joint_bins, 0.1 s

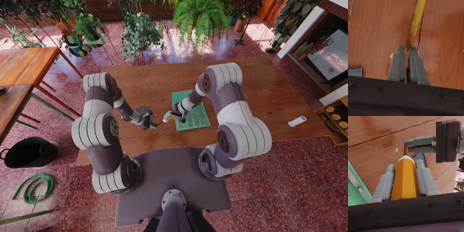R joints -5 8 55 96 72 42 -59, 371 -15 942, 1 64 -76, 1 76 64, 35. L joints 4 40 33 104 81 35 6, 372 87 838, -1 -57 -82, -100 0 1, 10. Torso joints 734. Base. Camera 9 -8 1593, 49 -6 -87, -12 -99 0

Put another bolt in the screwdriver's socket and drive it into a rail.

128 128 128 128 128 128 128 68 128 128 128 128 128 128 128 43 128 128 128 128
